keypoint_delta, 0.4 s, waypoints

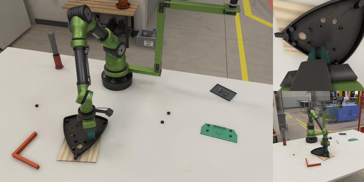R -195 853 671, 0 100 -1, -23 1 97, 20. Camera 878, 0 67 74, 100 0 0

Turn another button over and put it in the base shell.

R517455505526498507526498507
